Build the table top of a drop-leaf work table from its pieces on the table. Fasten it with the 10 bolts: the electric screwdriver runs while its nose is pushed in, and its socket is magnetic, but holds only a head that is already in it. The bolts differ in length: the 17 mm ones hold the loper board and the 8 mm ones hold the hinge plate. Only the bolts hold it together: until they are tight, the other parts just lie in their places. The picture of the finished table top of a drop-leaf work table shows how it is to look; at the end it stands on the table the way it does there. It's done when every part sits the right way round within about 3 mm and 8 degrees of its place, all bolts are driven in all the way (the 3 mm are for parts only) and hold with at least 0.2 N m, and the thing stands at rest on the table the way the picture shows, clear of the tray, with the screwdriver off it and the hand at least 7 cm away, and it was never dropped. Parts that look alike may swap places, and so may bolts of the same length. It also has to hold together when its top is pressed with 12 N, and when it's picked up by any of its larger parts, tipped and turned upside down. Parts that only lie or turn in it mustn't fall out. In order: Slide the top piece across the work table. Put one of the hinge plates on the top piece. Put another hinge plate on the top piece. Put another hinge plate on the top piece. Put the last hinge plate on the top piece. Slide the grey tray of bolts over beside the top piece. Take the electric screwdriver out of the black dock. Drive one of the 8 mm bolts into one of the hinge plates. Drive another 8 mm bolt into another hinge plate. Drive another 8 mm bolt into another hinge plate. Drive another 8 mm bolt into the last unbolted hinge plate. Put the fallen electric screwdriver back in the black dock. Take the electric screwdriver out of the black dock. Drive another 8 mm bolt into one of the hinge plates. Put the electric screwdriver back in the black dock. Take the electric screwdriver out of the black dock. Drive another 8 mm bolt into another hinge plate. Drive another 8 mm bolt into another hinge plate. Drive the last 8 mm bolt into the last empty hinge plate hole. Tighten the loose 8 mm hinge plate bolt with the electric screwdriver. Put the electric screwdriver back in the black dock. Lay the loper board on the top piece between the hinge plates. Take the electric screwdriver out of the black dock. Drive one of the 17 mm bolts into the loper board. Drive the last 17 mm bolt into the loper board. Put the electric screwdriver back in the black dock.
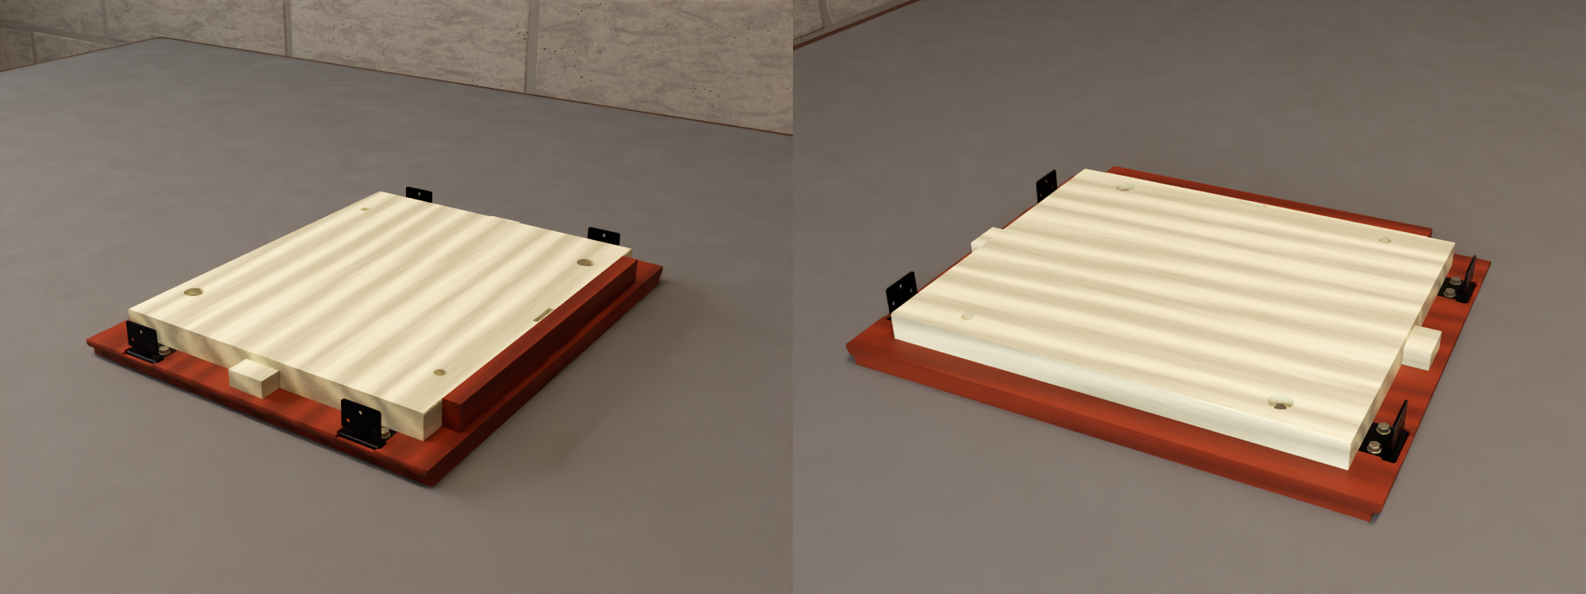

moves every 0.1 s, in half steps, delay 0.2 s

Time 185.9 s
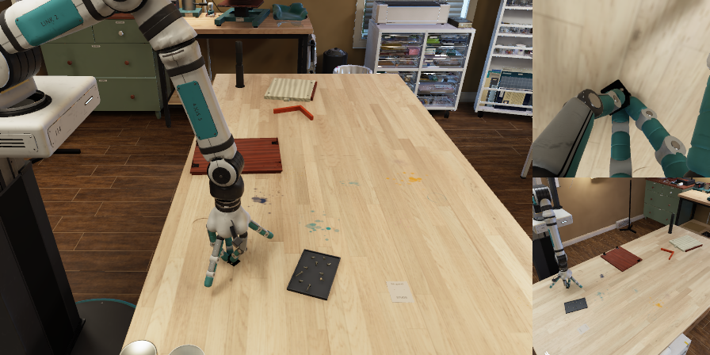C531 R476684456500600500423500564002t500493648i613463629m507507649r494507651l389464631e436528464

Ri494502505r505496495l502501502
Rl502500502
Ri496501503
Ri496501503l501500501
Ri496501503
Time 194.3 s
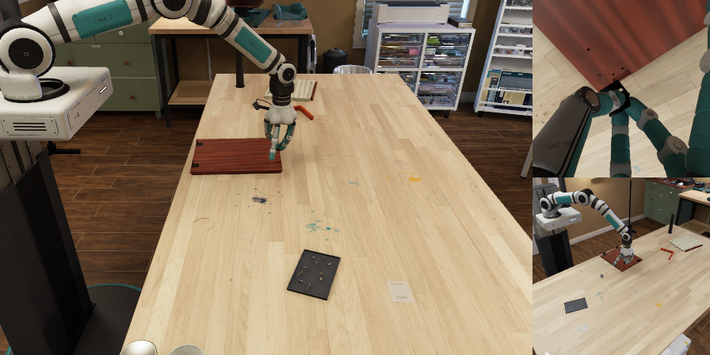C531 R511668575499600500600501503001t500492646i602467638m507507647r494506649l393465635e437546538

hold
hold
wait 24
R497508497500500494500
R499522498504498489500
R497534500507498483500
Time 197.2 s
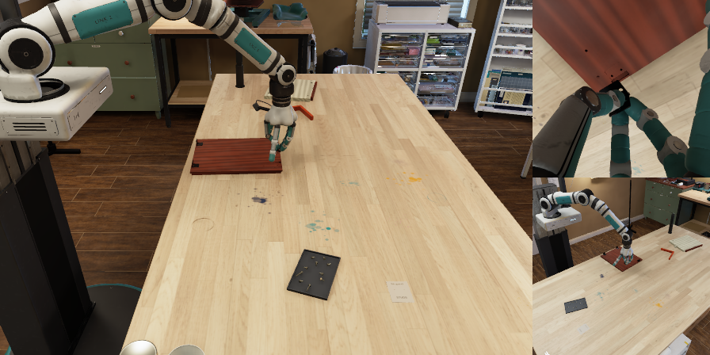C531 R511669576499600500600501503001t500492646i602467638m507507647r494506649l393465635e438546538

R497540500508498479500
R497536500505500482500
R497526500502500490500
R497516500
R497510497
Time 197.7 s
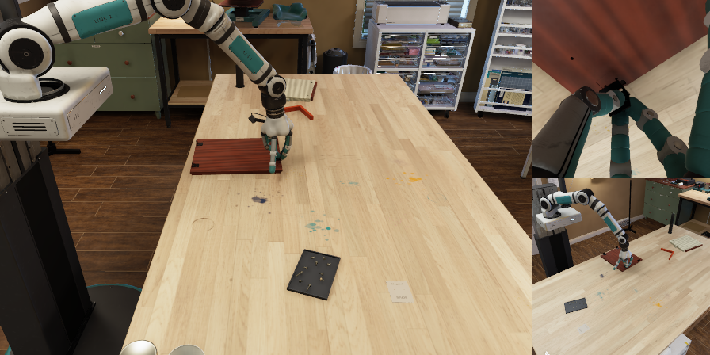C531 R512678576513599505599486504001t500492646i602467638m507507647r494506649l393465635e437546539

R497508497502500499500
R499506498
R497502497
hold
R496502495
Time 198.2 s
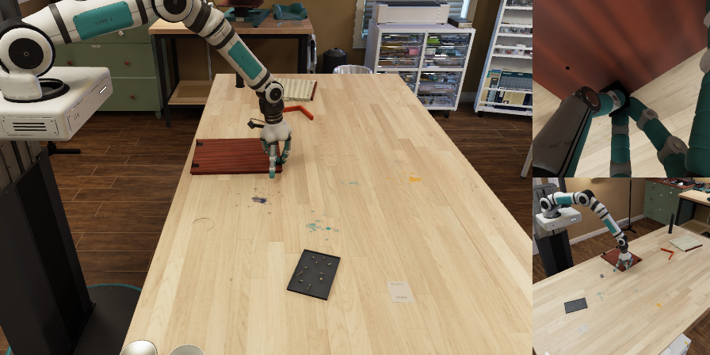C531 R511682576515599505599485504001t500492646i602467638m507507647r494506649l393465635e437548539

hold
R496502493t500502499
R493502492
R492502491
R492500491
hold
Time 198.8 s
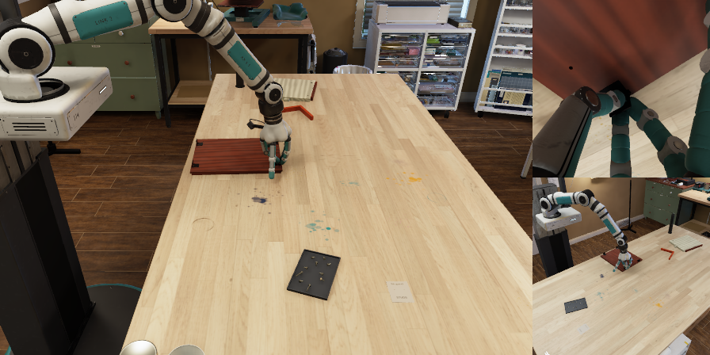C531 R511682575515599506599484504001t500493646i602467638m507507647r495506649l393465635e438547539

R493500492
R493500495495500504500
R495502497492500509500
R497504500491500511500
R498504501491500514500
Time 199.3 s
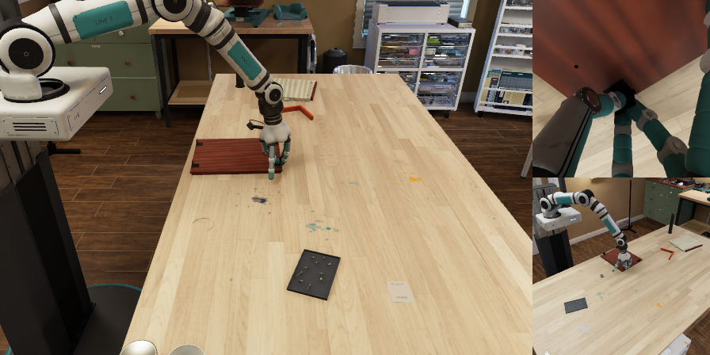C531 R511682574515599504599485504000t500494645i602467638m506507647r497508649l393465635e438547539

hold
Rt500501500
R495502497498500501500
hold
hold
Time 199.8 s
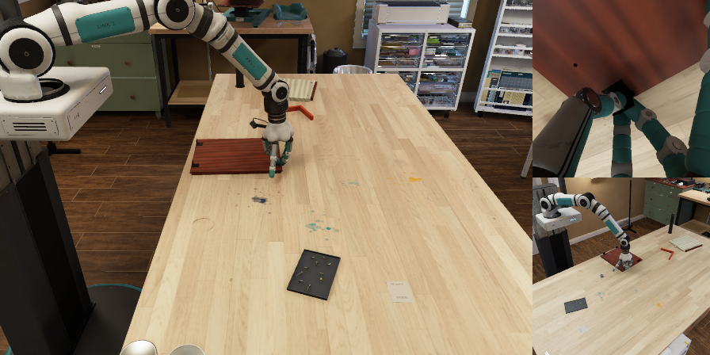C531 R511683575507600499600493505000t500495645i602467638m505505646r496507649l393465635e438552540

hold
Rt500499500m498500499r502495497
Rt500496501i504499497m500503500r499499498l498499498
Rt500491501i509497493m503506501r495505499l496499496
Rt500491501i509497492m504507501r495505498l494498494
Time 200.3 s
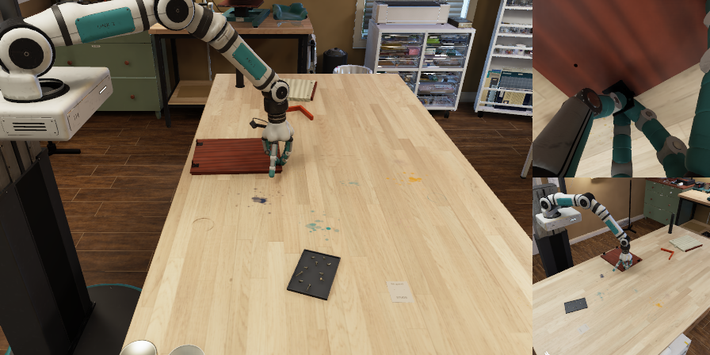C531 R511682575507600498600493505000t500494645i602467638m505505645r495508649l393465635e438553540

Rt500491502i507498494l493498494
Rt500492502m502504501l494498495
Rt500493503l497499498
Rl498499498
R497496497t500494503l499500499
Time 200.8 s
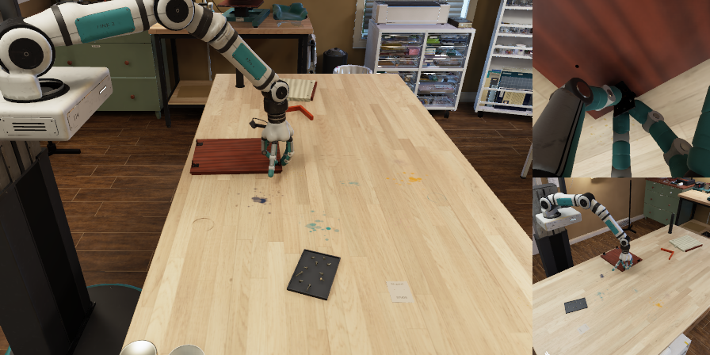C531 R511683574507600498600493505014t500486645i613464629m509513646r491513647l389464630e438553540

R497486497
R499474498t500494503
R502458499500500503500t500498501l498499498
R503448497501502504500t500501499m501502500r499502500
R507442496502502506500
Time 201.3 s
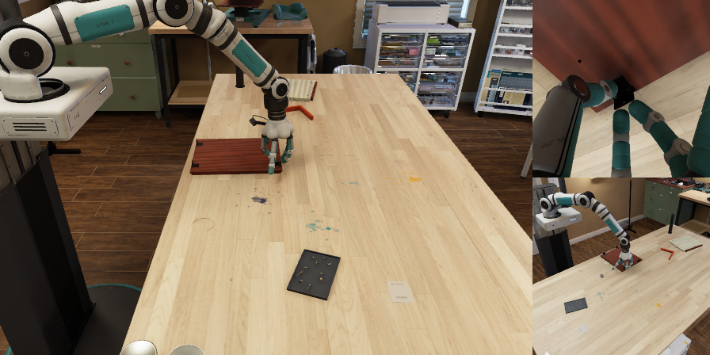C531 R511679574506600498600494505019t500480648i613463629m509513647r491513647l389464631e438550540

R506448495502502509500m502502500r498502500l499500499
R505460496r499501500
R500476497501500504500
hold
hold
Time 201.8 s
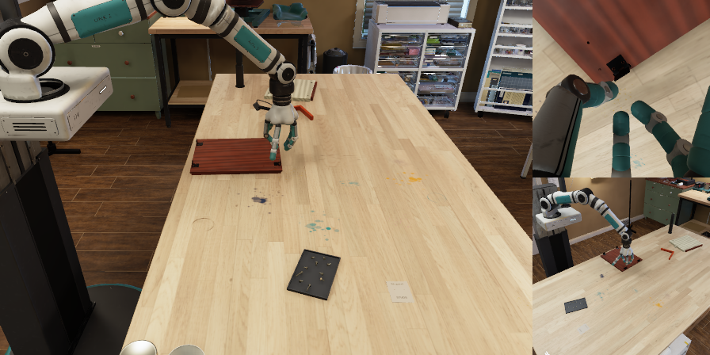C531 R512667574501600499600499503021t500481647i613463629m511515647r489515647l387463629e437544537

hold
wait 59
B500493500
B499479500
B498463500
B497453499
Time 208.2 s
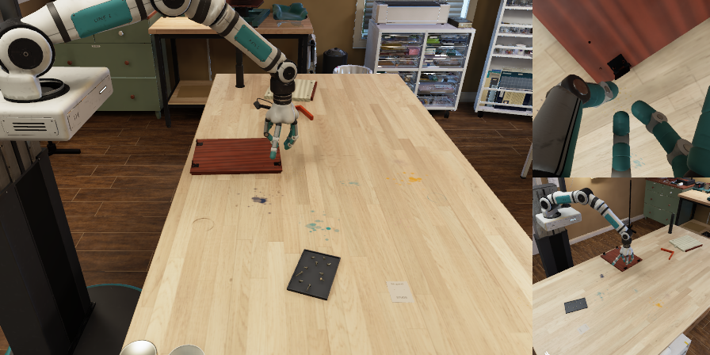C531 R512667573500600499600500503022t500481647i613463629m511515647r489515647l387463629e437544536

B497451499
B497456499
B498468499
B499485500
hold
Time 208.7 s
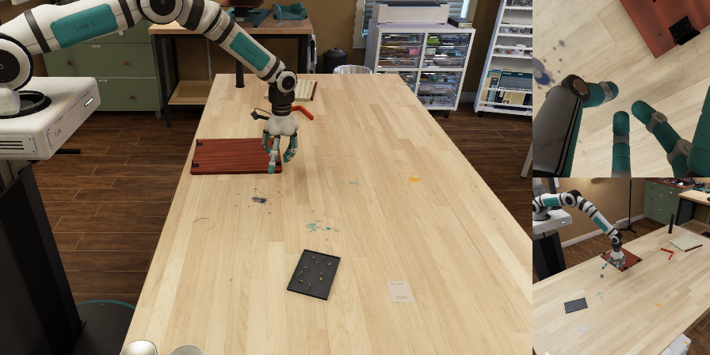C531 R510666549500600500600500503022t500481647i613463629m511515647r489515647l387463629e435544513

hold
hold
hold
hold
hold
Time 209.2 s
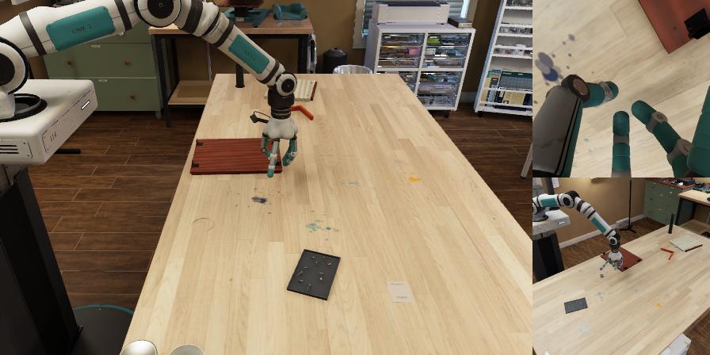C531 R510667547500600499600500503022t500481647i613463629m511515647r489515647l387463629e435544510

hold
hold
hold
hold
hold
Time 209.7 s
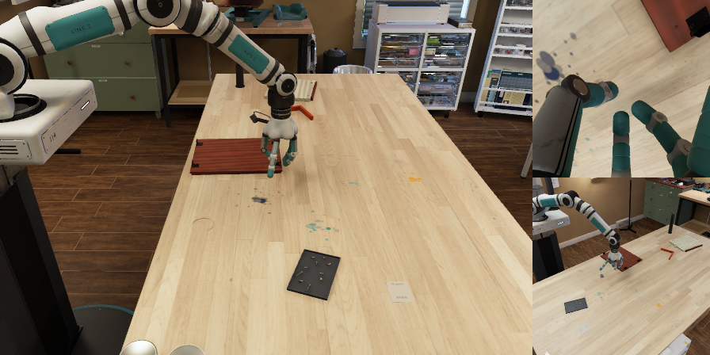C531 R510666546500600500600500503022t500481647i613463629m511515647r489515647l387463629e435544509

R499498490t500497500m501502500r498502500
R500498479500502500500
R502496466501504502500m501502500
R506496458501504502500t500496500m503504500r498504500
R508498451501506502500t500498500m502502500r499502500
R505500445501506502500t500495500m503504500r497505500
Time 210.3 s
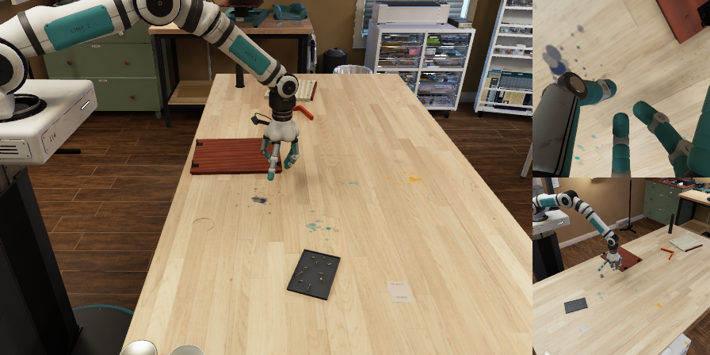C531 R511666541499600500600501501027t500478647i613463629m512517647r487517647l387463629e436543507

R505500442500506503500t500498500m501502500r499502500
R507498441500506503500t500496500m503504500r497504500
R507498441501506502500t500498500m501502500r499502500
R507498441501506502500t500495500m503504500r497504500
R507498441500506503500t500498500m501502500r499502500
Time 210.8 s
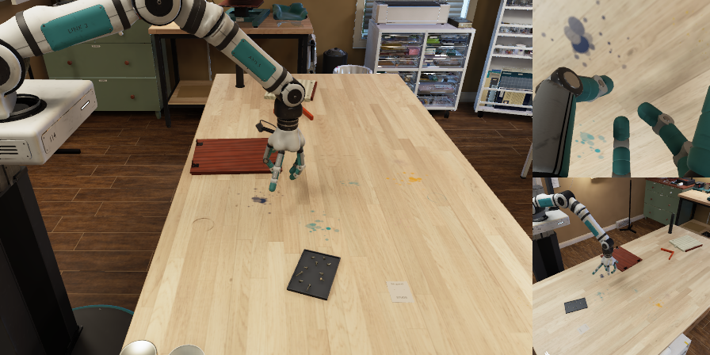C531 R513667526497600501600503495038t500473647i613463629m516522646r484522647l387463629e438541500

R508500442500506503500t500496500m503504500r497504500
R508500442500506500500t500498500m501502500r498502500
R507498441500508500500t500495500m503504500r497504500
R507496441500508503500t500498500m501502500r499501500
R507498441500506503500t500496500m503504500r497504500
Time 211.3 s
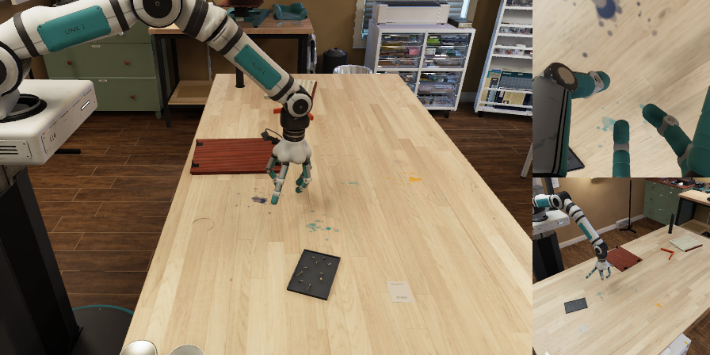C531 R516667510496600502599504490048t500468647i613463629m519526646r481526647l387463629e440540492

R507500441500506503500t500498500m501502500r499502500
R505498442501506502500t500495500m503504500r497504500
R507498441501506502500t500498500m501501500r499502500
R508496442500506503500t500496500m503504500r497504500
R508498442500506503500t500498500m501502500r499502500
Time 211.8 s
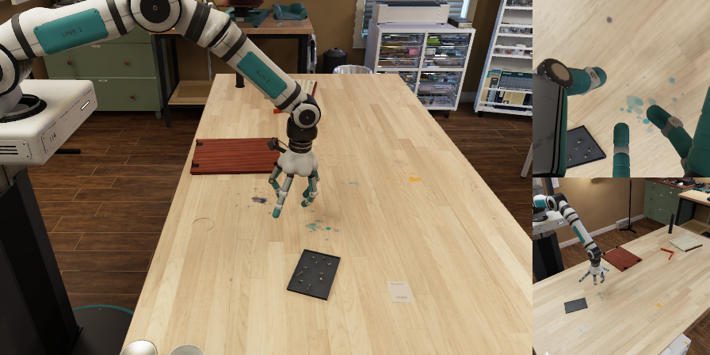C531 R518667496494600502598507484057t500463647i613463629m521530647r479529647l387463629e442541483

R507498441498506501500t500495500m503504500r497504500
R507500441500506500500t500498500m501501500r499501500
R505500442501506502500t500496500m503504500r497504500
R505498442500506503500t500498500m501502500r499501500
R508498442500506503500t500495500m503504500r497504500
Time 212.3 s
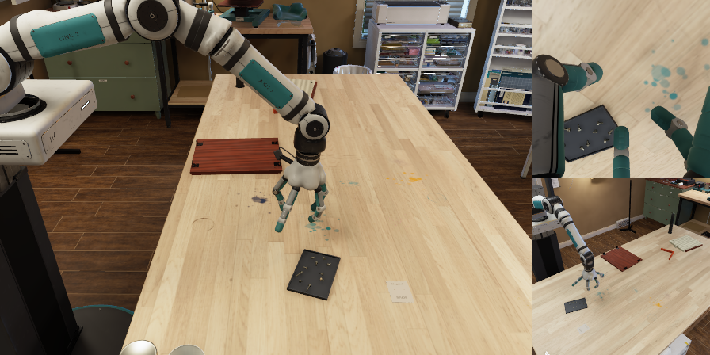C531 R520667479492600503597509478068t500458647i613463629m524534647r476534647l387463629e443543475

R507498441500506503500t500498500m501501500r499501500
R507500441500506503500t500496500m503503500r497504500
R507498441500508500500t500499500m501501500r499502500
R507498441500508500500t500496500m503504500r497504500
R507498444500506503500t500498500m501502500r499501500
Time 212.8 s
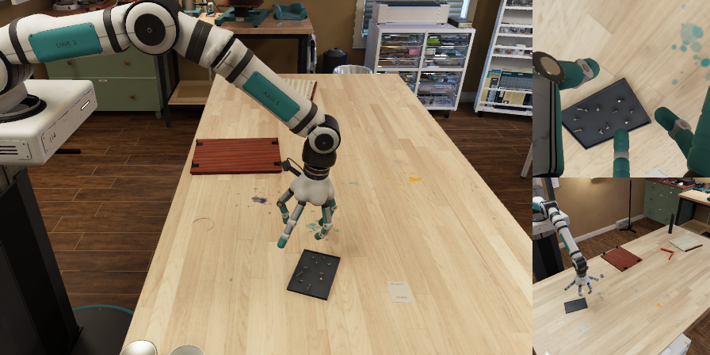C531 R523667464489599504595511472078t500453647i613463629m527538647r473538647l387463629e444548467

R507498444500506503500t500495500m503504500r497504500
R506500447500506503500t500498500m501502500r499501500
R505498454t500496500m503504500r497504500
R502500463500504500500t500499500m501502500r499502500
R502498469500504500500t500495500m503504500r497504500
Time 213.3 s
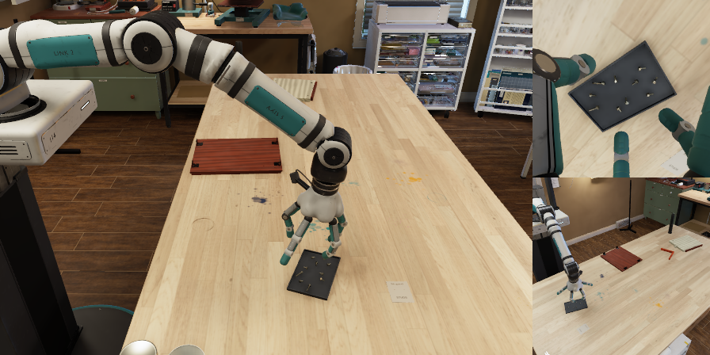C531 R525667450488599505593513467086t500448647i613463629m530541647r470541647l387463629e445554459

R501498480t500493500m504506500r495506500
R499498490t500490500m506508500r494508500
Rt500489500m507509500r493509500
Rt500489500m507509500r493509500
Rt500489500m507509500r493509500
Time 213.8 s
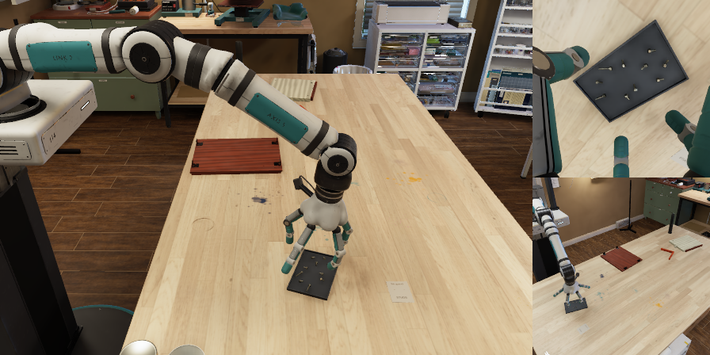C531 R526668443487599505593514465106t500439647i613463629m536549647r464549647l387463629e445558456

Rt500489500m507509500r493509500
Rt500489500m507509500r493509500
Rt500489499m507509499r493509499
Rt500490499m506509499r494509499
Rt500491500m505508500r495508500
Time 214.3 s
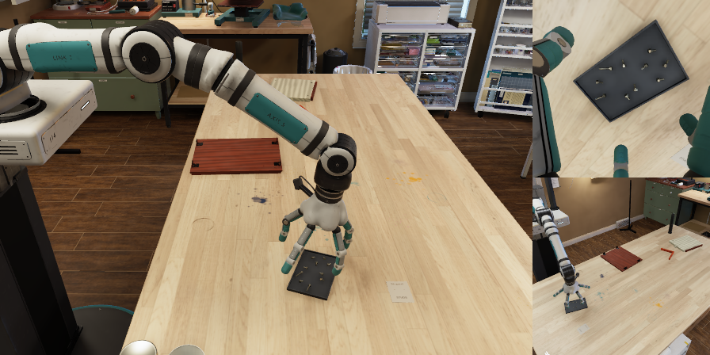C531 R526668443487599505593514465142t500420647i613463629m546563647r453563647l387463629e445558456

Rt500495500
Rt500498500
hold
hold
hold
hold
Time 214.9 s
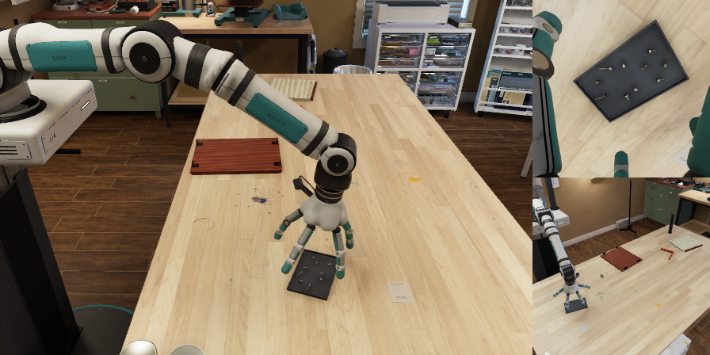C531 R526668443487599505593514465158t500410647i613463629m553573647r447573647l387463629e445558456

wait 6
R498510501
R500524503
R503538503
R504546502
R501546502
R501536502
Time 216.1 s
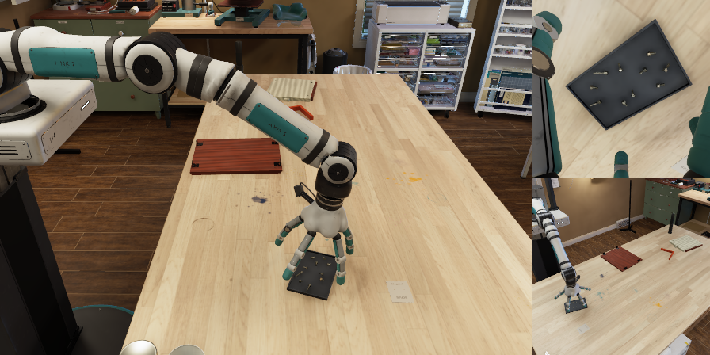C531 R527674444487599505593514465158t500410647i613463629m553573647r447573647l387463629e445563456

R500526500
R497518500
R497510500
hold
hold
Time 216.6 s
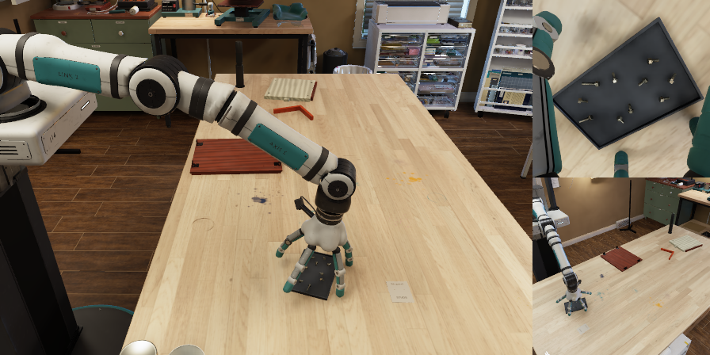C531 R527682444487599505593514465158t500410647i613463629m553573647r447573647l387463629e445575456

hold
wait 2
R490500504
R477506507
R473506508
R470504508498502501500r500499500
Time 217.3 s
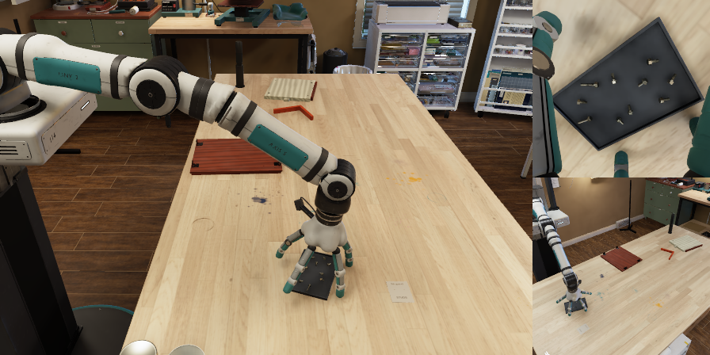C531 R527683444487599505593514465158t500410647i613463629m553573647r447573647l387463629e445574457

R470502511500504503500
R470502511501508502500m499497501r500497501
R462502514501512502500m499494502r501493502
R454500517501514504500m499492503r502490504
R446500523501516504500m498490504r503488505
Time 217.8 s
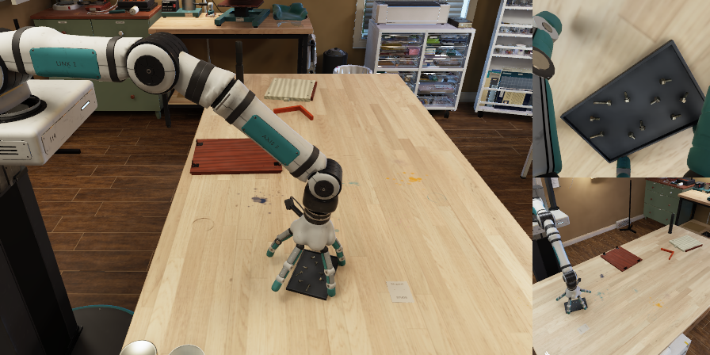C531 R521684446489599505592512462158t500410647i613463629m554579644r447581644l387463629e445563457

R443500526501520502500m497490504r501488504
R441502530501522502500m497490504r501488504
R440502534501522504500m497490503r501488503
R439502537501522504500m497490503r502488503
R438502538501522502500r502489503
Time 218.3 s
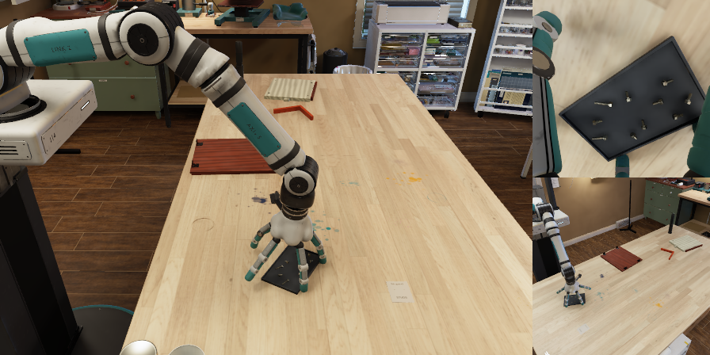C531 R509684452490599507584512448158t500410647i613463629m554575646r446576645l387463629e444549459

R440504541503524503500m497491503r502491503
R443502544501524504500m496492503
R444502546501522504500
R447502549503522503500r502491504
R448502550503524503500m496493503
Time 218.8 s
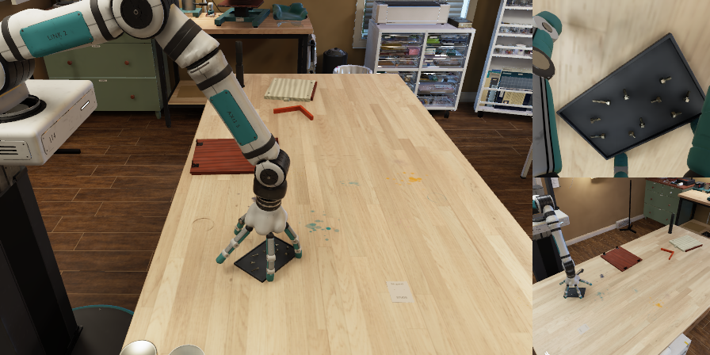C531 R495684462491599508571512431158t500410647i613463629m554572646r446573646l387463629e441538463

R450502552503524503500
R452504555503522503500m496493503r503490503
R456504557503524503500
R459502560503524503500r504490503
R463502561504522502500m496492504
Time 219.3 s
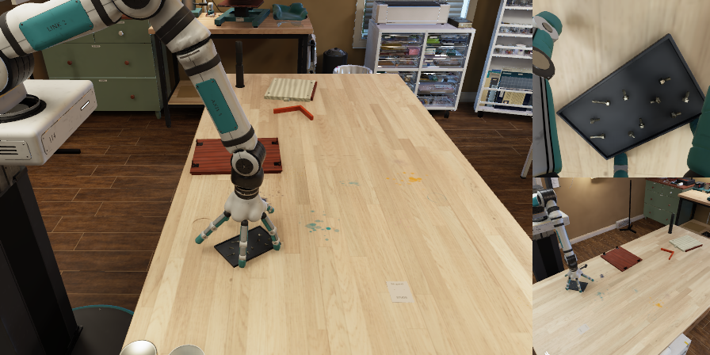C531 R483684475493599510556512418158t500410647i613463629m553573646r446573646l387463629e439531470

R466502561504522502500
R466502561504524502500
R469502562505524503500
R473502563504522505500m496491503r503490504
R476502566503522503500m495491503
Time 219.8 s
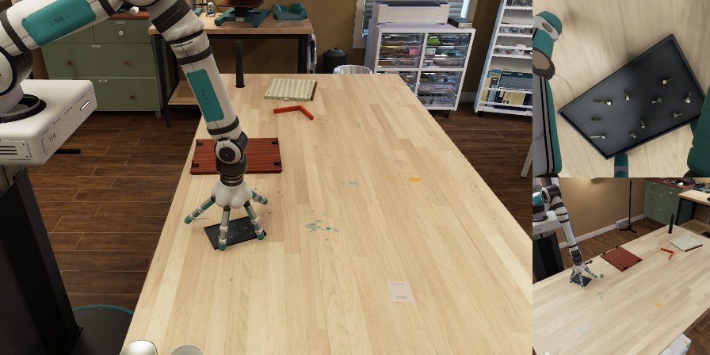C531 R474684490496599511537512408158t500410647i613463629m553574647r447573646l387463629e437528480

R478502567503524500500m495490503r503490504
R481502567504524502500
R484502567504522502500
R488502569504522502500
R491502569504524502500r504489503
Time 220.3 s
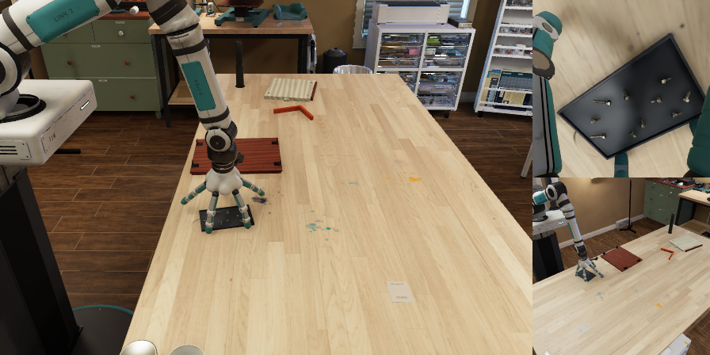C531 R469684507498599512516512402158t500410647i613463629m553573646r447574647l387463629e434526491

R495502568506524500500
R498502568504522499500m495490504r503489503
R503502564504520499500
R505500557506518500500r503488504
R505500549506514500500m495490504
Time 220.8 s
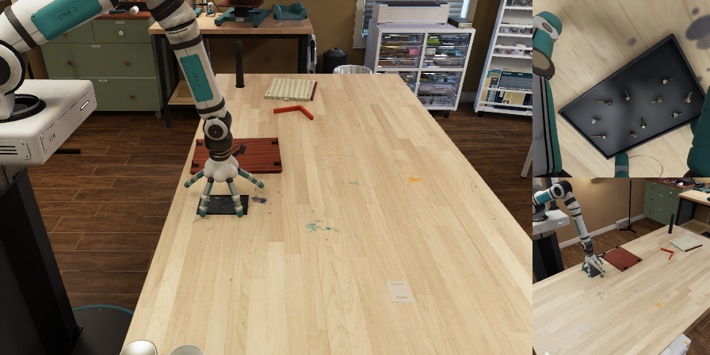C531 R466684524500599511496511401158t500410647i613463629m553574646r447574646l387463629e431527502

R506502540506512500500m495489504r503488504
R505502530504510499500
R504502523
R504494510r503487504
R500484494507502499500m495488505
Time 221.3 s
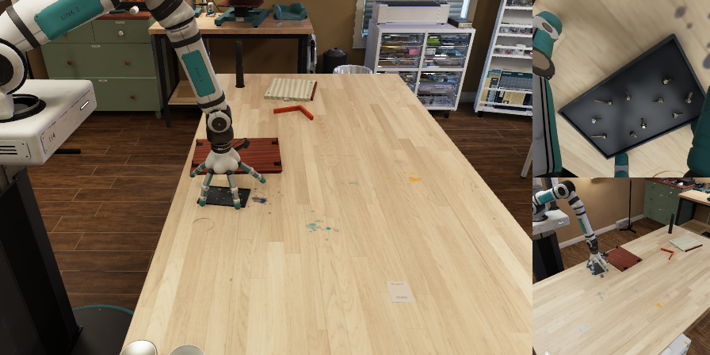C531 R467684534502599511483511402158t500410647i613463629m553574646r447574646l387463629e429529508

R501466489m495489504
R502448490r502492502
R500432494m500501499r499503499
R499418496500500500500m504508497r498509497
R500432497m504509497r497510497
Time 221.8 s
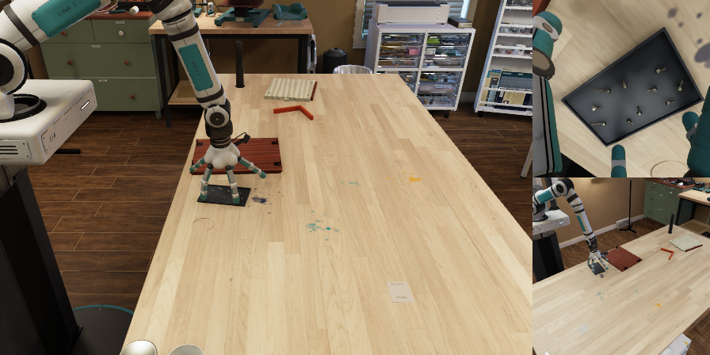C531 R467678533502599513482514403150t500410647i613463629m549563650r450562650l387463629e427523506

R499468498m503507498
hold
Rm501502499
hold
hold
